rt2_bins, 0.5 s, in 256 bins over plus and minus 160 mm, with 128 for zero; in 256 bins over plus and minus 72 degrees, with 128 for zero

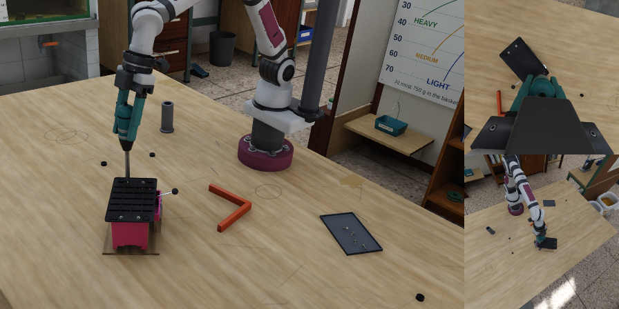R 493 -1 228, 26 3 -96, 13 -99 0, 36. Camera 973 785 699, -63 -60 -49, -72 68 9

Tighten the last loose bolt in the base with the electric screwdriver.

0 128 128 124 128 128 128 254
